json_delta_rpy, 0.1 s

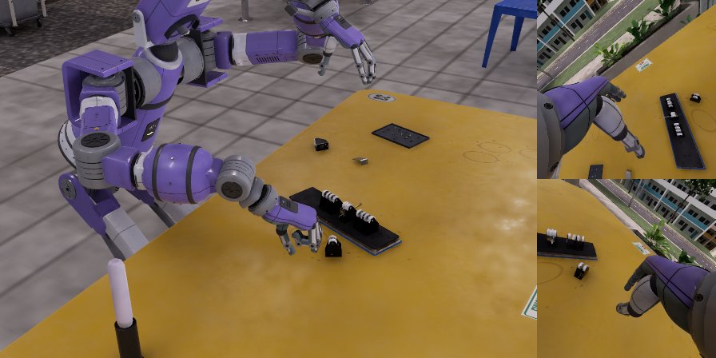R 668 -254 101, 6 13 -99, 87 49 11, 17, tips 15 24 125, 15 70 125, 6 43 74, -10 40 66. L 572 108 341, 0 0 -100, -100 0 0, 96, tips 15 12 123, 21 -106 124, 4 -106 125, -13 -107 122. Base. Camera 1266 -1271 905, -49 73 -48, 84 54 -3

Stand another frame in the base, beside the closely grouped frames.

{"right": {"grip": 0.17}, "base": {"forward": 0.0, "left": -16.3, "turn_left": 0.0}}
